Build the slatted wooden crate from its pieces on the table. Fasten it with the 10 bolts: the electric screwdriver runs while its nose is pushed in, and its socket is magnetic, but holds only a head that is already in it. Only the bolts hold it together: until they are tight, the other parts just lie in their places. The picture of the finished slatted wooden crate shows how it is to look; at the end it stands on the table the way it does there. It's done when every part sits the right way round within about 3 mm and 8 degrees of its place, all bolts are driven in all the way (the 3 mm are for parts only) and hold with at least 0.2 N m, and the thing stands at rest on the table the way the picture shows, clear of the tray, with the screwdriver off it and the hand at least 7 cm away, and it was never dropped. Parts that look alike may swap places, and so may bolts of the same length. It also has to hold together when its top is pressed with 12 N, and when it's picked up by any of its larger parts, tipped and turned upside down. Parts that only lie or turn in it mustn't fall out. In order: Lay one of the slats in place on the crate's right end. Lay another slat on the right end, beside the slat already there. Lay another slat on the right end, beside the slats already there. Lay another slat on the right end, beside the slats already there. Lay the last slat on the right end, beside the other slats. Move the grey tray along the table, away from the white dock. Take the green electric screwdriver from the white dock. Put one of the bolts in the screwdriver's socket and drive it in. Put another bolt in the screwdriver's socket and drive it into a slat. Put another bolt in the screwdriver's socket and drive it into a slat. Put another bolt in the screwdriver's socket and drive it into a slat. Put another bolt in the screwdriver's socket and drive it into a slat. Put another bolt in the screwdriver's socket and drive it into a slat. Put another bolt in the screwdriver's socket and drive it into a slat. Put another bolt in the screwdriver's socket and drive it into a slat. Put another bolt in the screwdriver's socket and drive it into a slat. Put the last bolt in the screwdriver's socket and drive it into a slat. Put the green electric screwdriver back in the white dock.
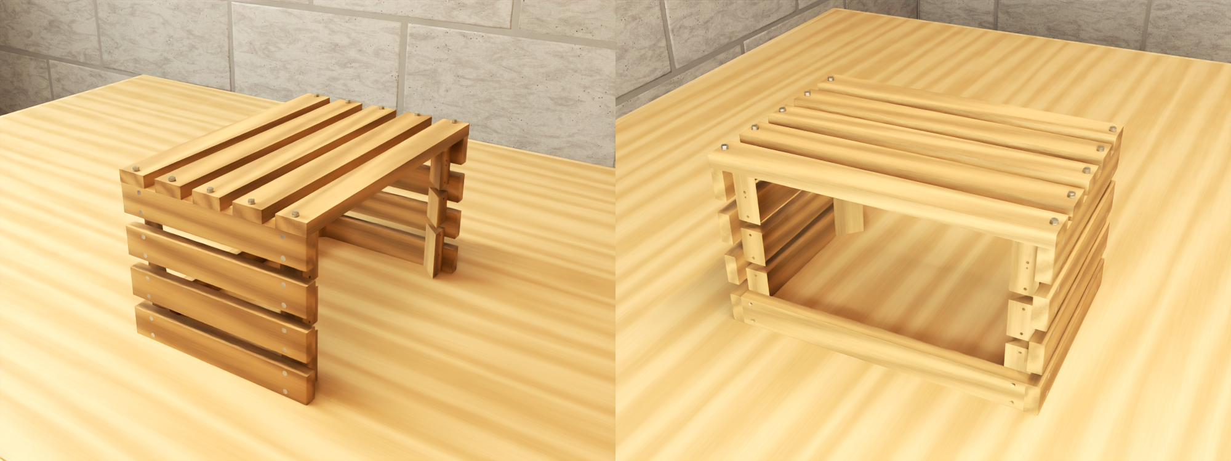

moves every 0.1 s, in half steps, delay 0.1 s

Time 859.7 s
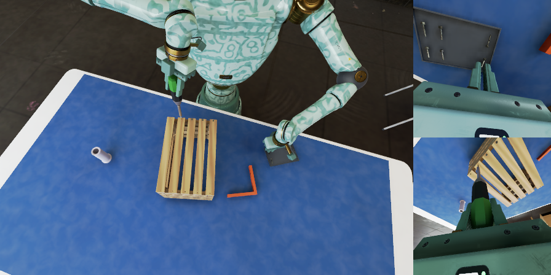C566 R476630348482596477581501441034e420564382 L583720330499600499402499479007e636636372

hold
hold
hold
hold
hold
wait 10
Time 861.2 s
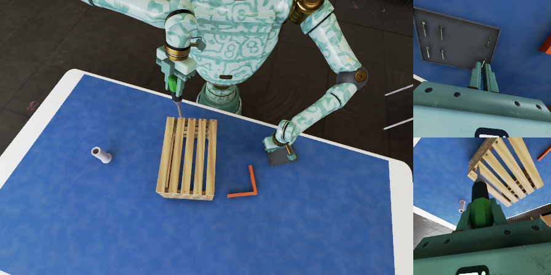C566 R476630348482596477581501441034e420564382 L583720330499600499402499479007e636636372

hold
hold
hold
hold
hold
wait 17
